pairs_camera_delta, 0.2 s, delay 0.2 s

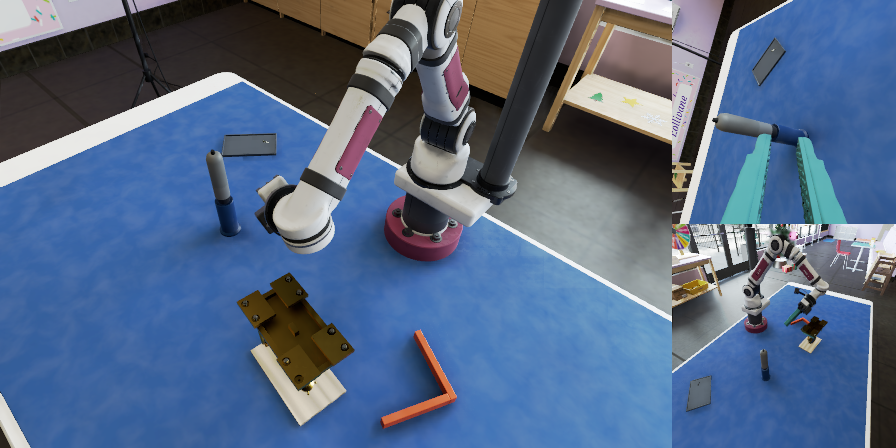R -104 -45 709, -28 -18 94, 55 78 31, 22. Camera 724, 2 -69 -73

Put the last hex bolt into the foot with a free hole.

position x=-15 y=-61 z=+66 rotation rx=-13.7 ry=+10.2 rz=+36.0
